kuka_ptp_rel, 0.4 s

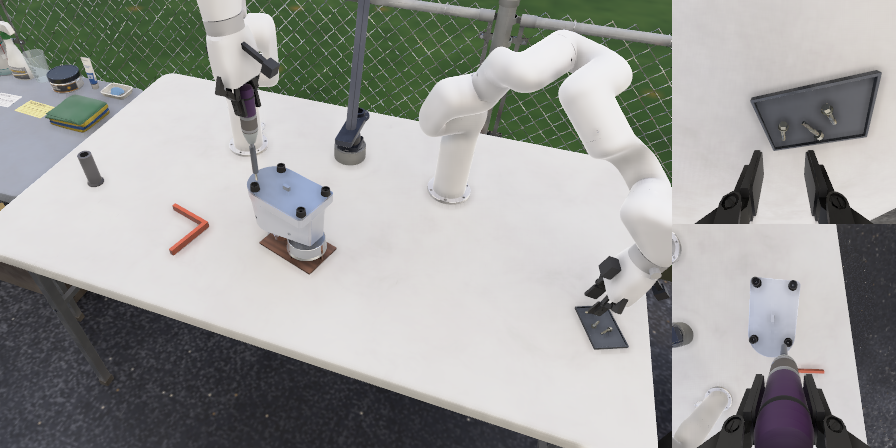R joints 23 -11 5 97 8 87 -49, 428 -94 429, 4 17 -99, 97 -23 0, 37. L joints -37 32 -21 103 25 62 29, 387 729 61, 4 -28 -96, 99 17 0, 40. Camera 1255 409 1010, -66 -24 -71, -34 94 0

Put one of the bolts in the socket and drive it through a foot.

R: PTP_REL {A1 -0.21, A2 1.20, A3 -0.28, A4 -0.84, A5 -0.10, A6 -0.28, A7 -0.52}
R: GRIP(0.0)
